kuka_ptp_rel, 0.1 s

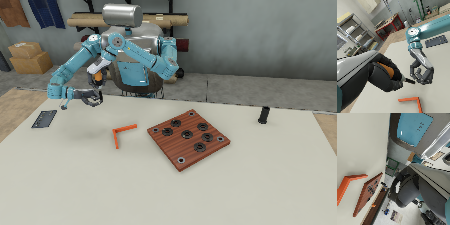R joints 81 29 -55 73 131 -80 -149, 578 -34 924, 33 87 -37, -94 35 0, 0, tips 18 40 106, 19 54 107, 7 45 64. L joints 103 13 -50 85 69 -90 25, 587 -9 1050, -1 -11 -99, -76 65 -6, 21, tips 15 -22 125, 24 -59 126, 6 -57 126. Torso joints 164. Base. Camera 1351 481 1550, -76 -16 -63, -18 98 -3

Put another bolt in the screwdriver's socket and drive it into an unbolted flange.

L: GRIP(5.7)
